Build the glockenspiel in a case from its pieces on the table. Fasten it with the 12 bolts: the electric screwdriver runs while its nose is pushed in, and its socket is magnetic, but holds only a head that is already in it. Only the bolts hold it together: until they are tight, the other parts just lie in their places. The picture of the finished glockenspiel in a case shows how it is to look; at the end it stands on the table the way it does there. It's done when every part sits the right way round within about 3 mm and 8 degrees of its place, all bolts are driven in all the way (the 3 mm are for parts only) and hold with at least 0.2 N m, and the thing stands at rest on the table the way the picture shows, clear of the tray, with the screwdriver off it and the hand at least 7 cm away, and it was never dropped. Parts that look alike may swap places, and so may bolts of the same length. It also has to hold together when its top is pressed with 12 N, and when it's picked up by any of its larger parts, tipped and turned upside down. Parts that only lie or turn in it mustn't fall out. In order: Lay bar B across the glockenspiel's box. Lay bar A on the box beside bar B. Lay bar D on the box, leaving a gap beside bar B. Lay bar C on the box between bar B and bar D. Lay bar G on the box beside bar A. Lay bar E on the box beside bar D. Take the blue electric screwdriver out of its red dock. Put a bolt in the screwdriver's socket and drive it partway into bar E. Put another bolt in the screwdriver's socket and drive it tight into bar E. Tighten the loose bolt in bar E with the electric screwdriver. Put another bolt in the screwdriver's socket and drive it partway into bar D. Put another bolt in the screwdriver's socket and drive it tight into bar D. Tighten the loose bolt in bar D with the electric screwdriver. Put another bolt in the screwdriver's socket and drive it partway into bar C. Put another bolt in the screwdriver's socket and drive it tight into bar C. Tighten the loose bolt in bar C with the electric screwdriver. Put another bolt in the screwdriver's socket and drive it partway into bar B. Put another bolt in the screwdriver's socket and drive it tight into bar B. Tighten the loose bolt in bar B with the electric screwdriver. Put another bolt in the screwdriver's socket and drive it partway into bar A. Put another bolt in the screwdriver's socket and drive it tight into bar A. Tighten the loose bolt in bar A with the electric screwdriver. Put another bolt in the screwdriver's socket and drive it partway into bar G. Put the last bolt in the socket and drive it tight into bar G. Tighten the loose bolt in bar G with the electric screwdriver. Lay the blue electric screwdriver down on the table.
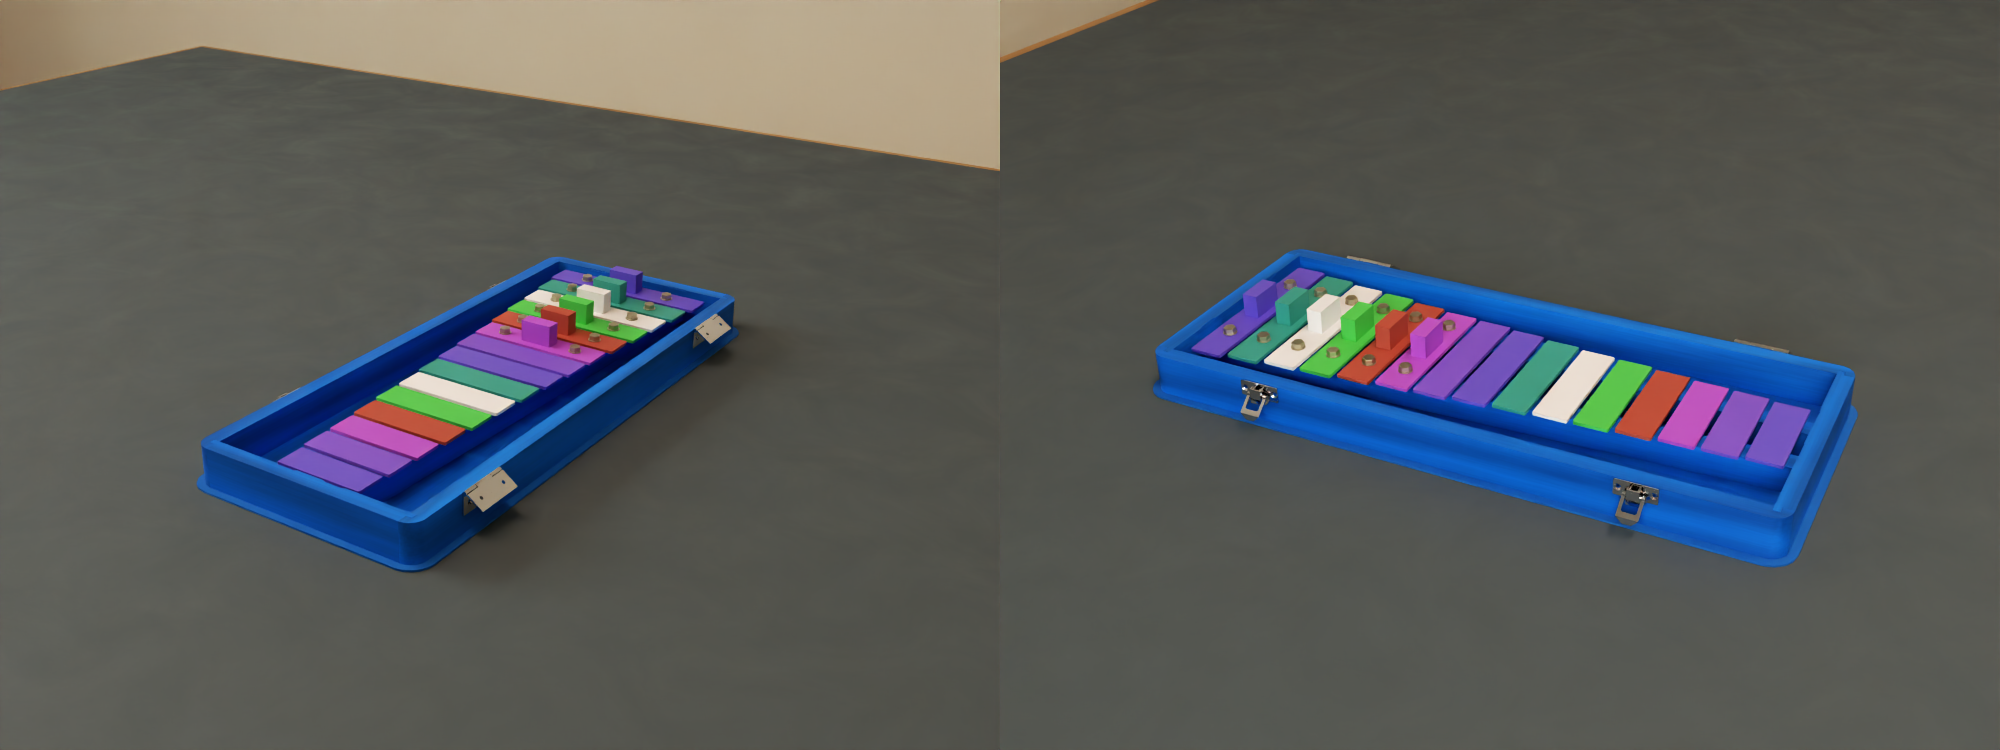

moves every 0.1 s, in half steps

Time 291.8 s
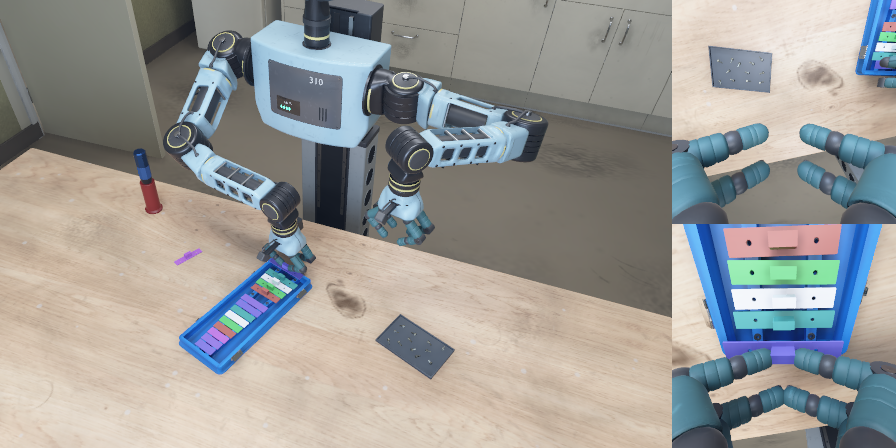C542 R480739480510599510422502562013t519485608i519514608m481506607r481494607e414683521 L537687450506600502419504558023t519520609i519480609m481480609r481520609e598651491

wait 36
R499502503
R499510503503500497500
R498520505504500494500
R498526505504502494500
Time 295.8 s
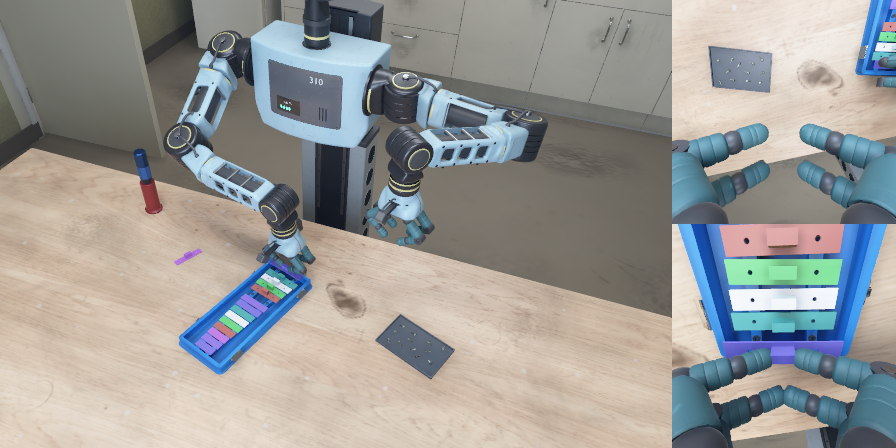C542 R480740481511599511422502562013t519485608i519514608m481506607r481494607e414684522 L537687450506600502419504558023t519520609i519480609m481480609r481520609e598651491

R498524505
R499516503501500497500
hold
hold
